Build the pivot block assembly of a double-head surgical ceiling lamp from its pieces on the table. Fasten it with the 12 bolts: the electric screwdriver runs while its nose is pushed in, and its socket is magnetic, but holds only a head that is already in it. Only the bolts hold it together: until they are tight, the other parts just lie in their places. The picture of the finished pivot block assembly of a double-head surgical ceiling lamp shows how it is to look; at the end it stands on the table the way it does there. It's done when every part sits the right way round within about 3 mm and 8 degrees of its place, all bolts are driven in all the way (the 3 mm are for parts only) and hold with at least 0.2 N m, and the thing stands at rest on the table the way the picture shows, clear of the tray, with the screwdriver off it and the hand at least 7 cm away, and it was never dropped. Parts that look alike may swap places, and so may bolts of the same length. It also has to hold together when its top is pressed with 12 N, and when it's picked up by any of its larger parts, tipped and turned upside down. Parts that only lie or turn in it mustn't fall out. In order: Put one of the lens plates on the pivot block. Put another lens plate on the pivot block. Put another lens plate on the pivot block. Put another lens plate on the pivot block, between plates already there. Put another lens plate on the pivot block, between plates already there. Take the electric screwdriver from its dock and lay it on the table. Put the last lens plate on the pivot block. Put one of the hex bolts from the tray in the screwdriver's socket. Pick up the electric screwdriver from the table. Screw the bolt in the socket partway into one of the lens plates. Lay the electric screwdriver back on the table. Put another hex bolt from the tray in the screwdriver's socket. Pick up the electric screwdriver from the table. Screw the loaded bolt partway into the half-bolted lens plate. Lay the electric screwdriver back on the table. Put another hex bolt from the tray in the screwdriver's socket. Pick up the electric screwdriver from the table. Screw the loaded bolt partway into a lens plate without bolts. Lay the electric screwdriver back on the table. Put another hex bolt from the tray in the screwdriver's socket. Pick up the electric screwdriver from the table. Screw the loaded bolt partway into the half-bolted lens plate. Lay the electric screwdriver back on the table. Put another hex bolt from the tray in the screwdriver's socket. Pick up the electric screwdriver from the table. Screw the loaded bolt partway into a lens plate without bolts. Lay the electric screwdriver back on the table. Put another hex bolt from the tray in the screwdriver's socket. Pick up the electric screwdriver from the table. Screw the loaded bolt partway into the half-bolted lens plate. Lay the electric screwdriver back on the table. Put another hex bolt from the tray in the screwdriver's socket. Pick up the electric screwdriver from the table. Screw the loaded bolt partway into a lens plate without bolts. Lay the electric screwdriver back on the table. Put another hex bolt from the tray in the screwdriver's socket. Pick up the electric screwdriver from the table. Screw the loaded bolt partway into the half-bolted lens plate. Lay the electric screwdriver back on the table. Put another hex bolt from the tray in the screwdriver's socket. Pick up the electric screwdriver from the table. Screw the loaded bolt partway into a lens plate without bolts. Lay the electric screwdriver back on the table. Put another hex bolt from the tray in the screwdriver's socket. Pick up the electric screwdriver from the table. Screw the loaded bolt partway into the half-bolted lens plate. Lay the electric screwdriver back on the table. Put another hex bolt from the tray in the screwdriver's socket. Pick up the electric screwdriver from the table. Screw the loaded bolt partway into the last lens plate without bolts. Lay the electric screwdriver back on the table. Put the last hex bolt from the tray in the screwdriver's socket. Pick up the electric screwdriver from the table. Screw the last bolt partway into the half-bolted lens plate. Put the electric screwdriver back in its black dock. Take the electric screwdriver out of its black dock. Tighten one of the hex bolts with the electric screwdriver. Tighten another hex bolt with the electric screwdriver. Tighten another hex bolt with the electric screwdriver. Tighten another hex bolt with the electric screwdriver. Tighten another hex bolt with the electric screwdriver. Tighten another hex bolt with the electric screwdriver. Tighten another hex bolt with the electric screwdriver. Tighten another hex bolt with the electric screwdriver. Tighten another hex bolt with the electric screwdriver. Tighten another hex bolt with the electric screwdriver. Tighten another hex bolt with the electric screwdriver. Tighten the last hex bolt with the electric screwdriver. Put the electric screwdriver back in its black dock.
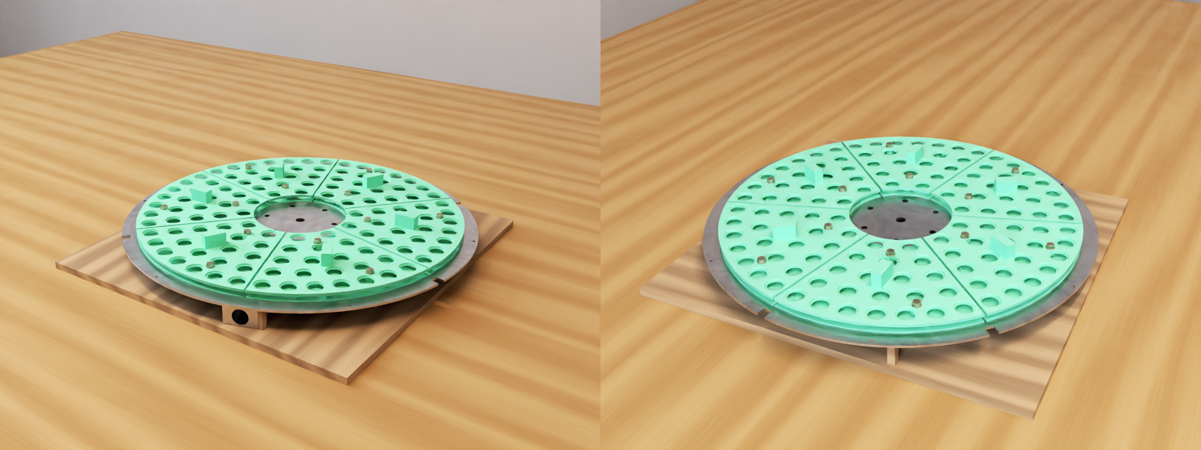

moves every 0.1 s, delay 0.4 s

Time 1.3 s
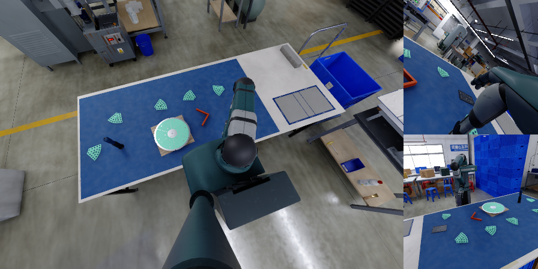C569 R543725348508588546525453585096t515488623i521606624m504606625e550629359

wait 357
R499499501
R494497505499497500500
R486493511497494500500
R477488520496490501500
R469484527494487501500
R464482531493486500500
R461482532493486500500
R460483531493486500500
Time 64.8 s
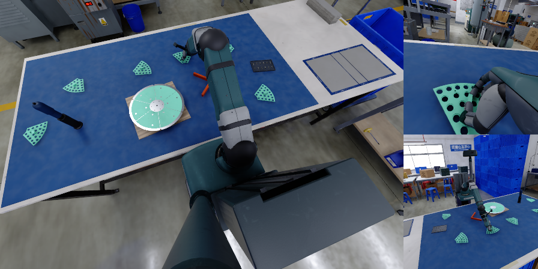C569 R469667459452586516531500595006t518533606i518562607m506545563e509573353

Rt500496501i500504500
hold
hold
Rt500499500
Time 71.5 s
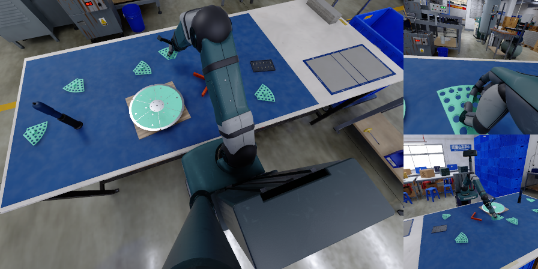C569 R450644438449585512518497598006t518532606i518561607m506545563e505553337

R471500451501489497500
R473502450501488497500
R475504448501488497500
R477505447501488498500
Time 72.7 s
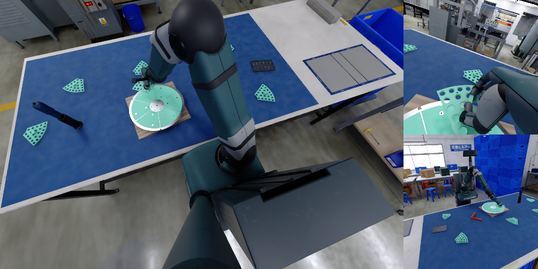C569 R421646380457590495471491595006t518532606i518561607m506545563e498539313

R500515498t500504498
R500509500
R500503500i500496498
R500499500500500500500
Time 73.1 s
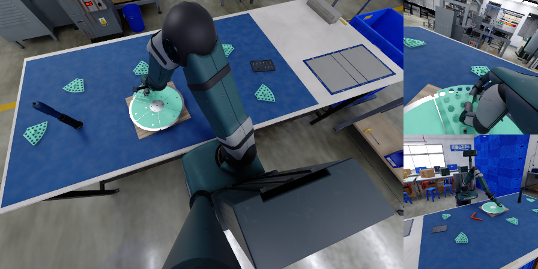C569 R420654376458590494468492594006t518532607i519561608m506545563e494541314

hold
Rm500500501
hold
hold
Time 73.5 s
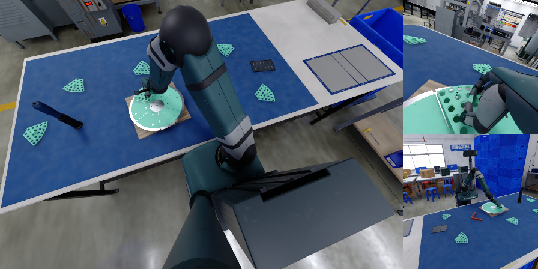C569 R419657375457590494468491594006t518532606i518561608m506545563e492543315

hold
hold
hold
hold
hold
hold
hold
hold
hold
hold
hold
hold
hold
hold
hold
hold
hold
hold
hold
hold
hold
hold
hold
hold
hold
hold
hold
hold
hold
hold
hold
hold
hold
hold
hold
Rt500503499
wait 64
R500501500
R500503501500499499500
R500504501500499498500
R500505501
R500504501499500499500
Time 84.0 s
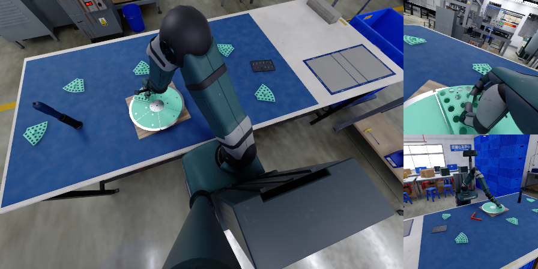C569 R420657375458590494468491594006t518532607i518561607m506545564e492543315

R500504501
R500504501500500499500
R501504500
R500503500t500504498
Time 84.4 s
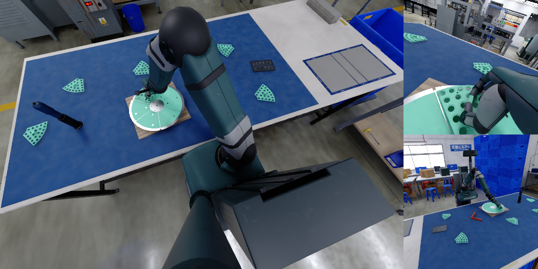C569 R420659376459591494467492594006t518532607i518561607m506545564e491544316

R500502500
hold
hold
hold
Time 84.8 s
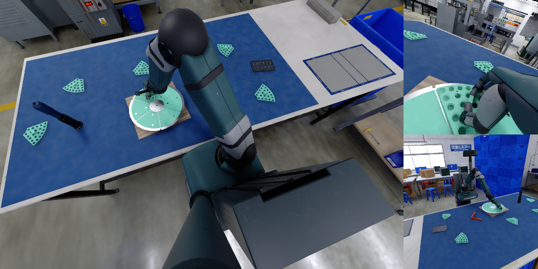C569 R420660376460591493467493594006t518532607i518561607m506545564e491545317

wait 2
R500502500
hold
R500500500i501495498m500500499
hold
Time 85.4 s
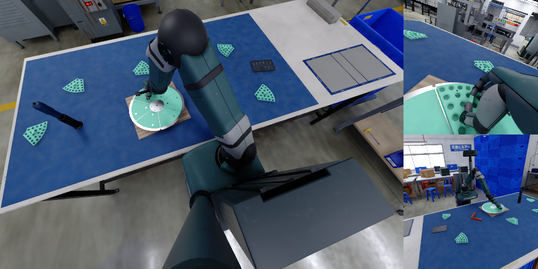C569 R419661376460591493467493594006t518532606i518561607m506545564e490545317

hold
hold
hold
hold
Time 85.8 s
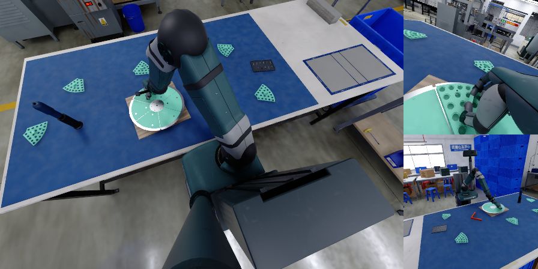C569 R419661376460591493467493594006t518532606i518561608m506545563e490545317

hold
hold
hold
hold
hold
hold
R501500500
R501500499501500500500
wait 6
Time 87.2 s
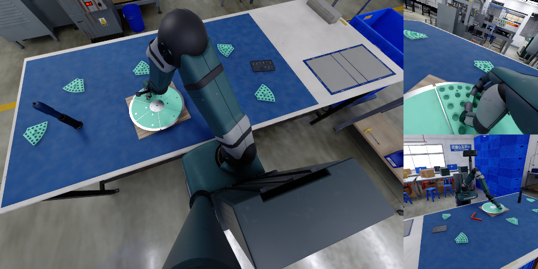C569 R420661376460591493466492594006t518532606i518561608m506545563e490545317

hold
Rt500503499
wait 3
Rt500502500i501497499
Rt500501500i500499500
Rt500498500i500502500
Rt500495501i499504500
R500499500
Rt500497501
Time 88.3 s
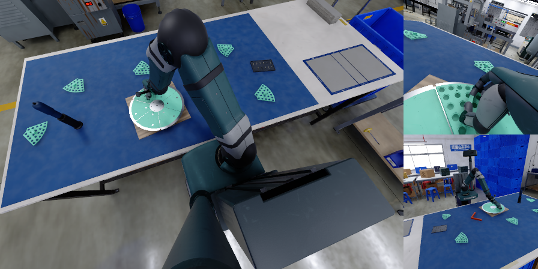C569 R420661376460591493466492594006t518532606i518561608m506545563e490545317

R500497500t500498500i500502500
R500493500
R500488500t499497499i500504499m500499504
R500484500i499503500m500499506
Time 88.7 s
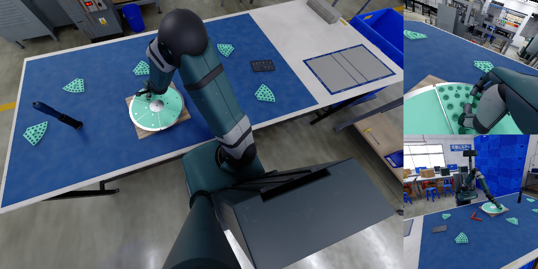C569 R420661376460591493466492594012t518528607i518565608m506545563e490545317

R500482500t499497500i499504500
R501483500m500500506
R501488499m500500506
R500494499t500499500
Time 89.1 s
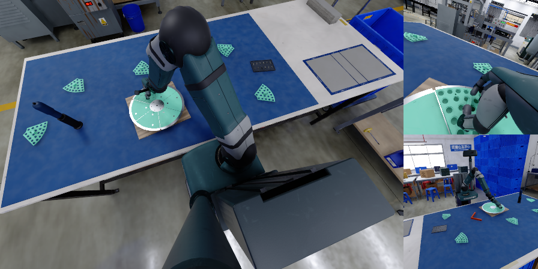C569 R420657376460591493466492594015t518526606i518568607m506544565e492543316

hold
hold
hold
hold
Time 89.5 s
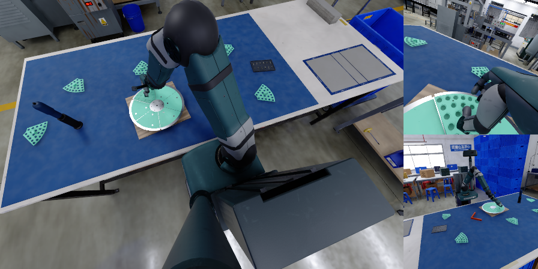C569 R420651376460591493466492594018t517524607i517571608m506544572e495540313

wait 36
R502499503500500499500t500501500i500499500
R506497509500501499500t500504499i501496499m500500498
R511495518501502498500t500501500i500499500m500500501
R518496530501503497500
R524497540501505496500
R527498544501505495500
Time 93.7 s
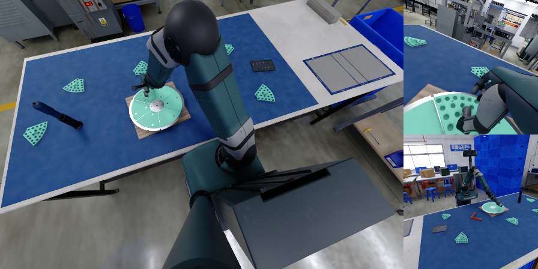C569 R420651376461592493466492594018t517524606i517570608m506544574e495540313

R530498544501505495500
R532499543501505495500
R534499543501505495500
R536500542500505495500
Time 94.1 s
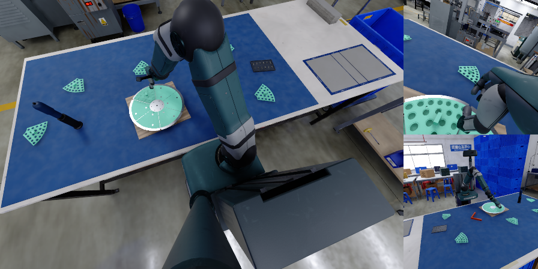C569 R428649389465593497471493596017t517525606i517569608m506544575e498540316

R537500540500505495500
R539499539500505496500
R541499538500505496500
R543498537500505495500
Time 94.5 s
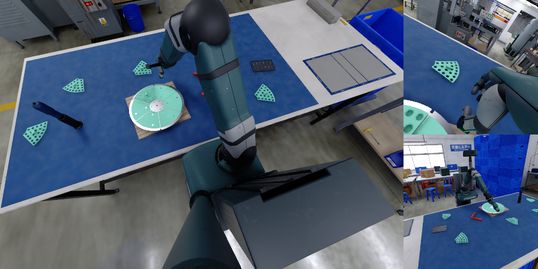C569 R441649407472596499478494597017t517525606i517570608m506544575e501543323

R544498535500504495500
R545498533500505496500
R546499532500505496500
R548500530499504496500
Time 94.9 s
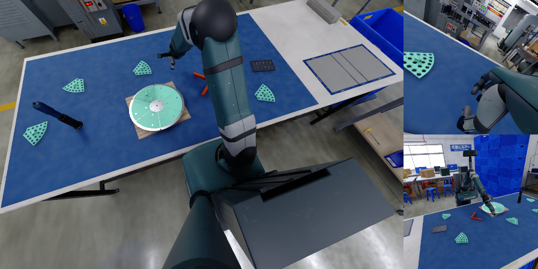C569 R457649423478597501484496599017t517525606i517570608m506544575e506546329

R549500528499504496500
R550500526499504496500
R550499525499504496500
R550498523499504496500
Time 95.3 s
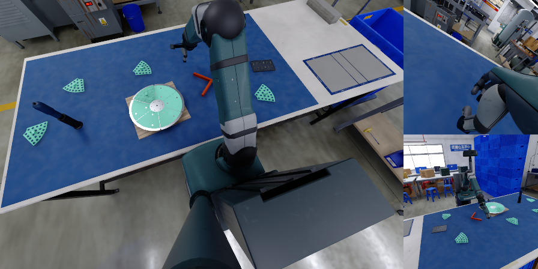C569 R476648436484599501491497600017t517525606i517570608m506544575e512549335

R550497522499504496500
R550497520499504497500
R551498519499504497500
R552498517498504497500
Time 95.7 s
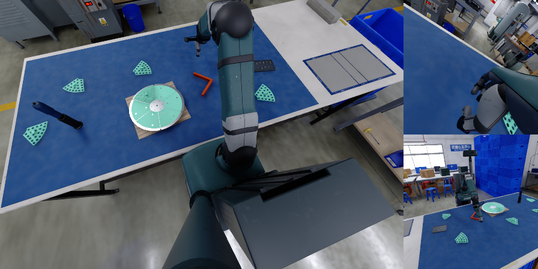C569 R496648447490599500497500600017t517525606i517570608m506544575e519553341

R552498515498504497500
R552498514498504497500
R548499512499503497500
R541502510499503498500
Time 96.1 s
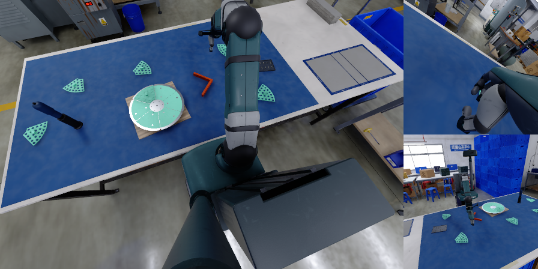C569 R517647455494600498503502600017t517525606i517570608m506544575e526557345

R532505507499502498500
R520508504
R510508502
R504505501
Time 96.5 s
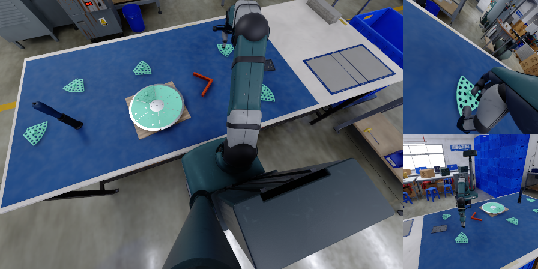C569 R537647460498600495508505600017t517525606i517570608m506544575e534562349

R502502500500500500500
hold
hold
hold
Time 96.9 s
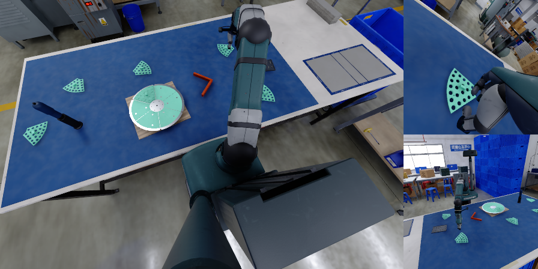C569 R545649461500600495510505599017t517525606i517570608m506544575e537566352

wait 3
Rt503505501i500503503m500499499
Rt508520501i502517512m500498496
Rt514537496i505530514m499497493
Rt513543491i510532510m499499494
Rt509535488i507523502m499498493
Ri506509500
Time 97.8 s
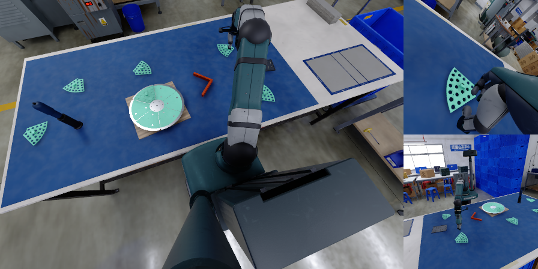C569 R545650461500600495510505599017t517525607i517570608m506544575e538567352

Ri504505499m500500498
Rt500505497m500499499
Rt499502498m500500499
R499504503t500501498
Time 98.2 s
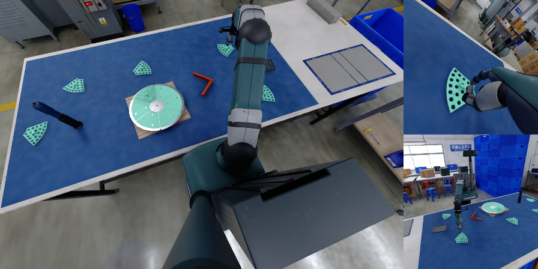C569 R545650461500600495510505599000t531567601i525605622m505542567e538567352

R499511508t500501499
R499518510
R499522509
R499520506
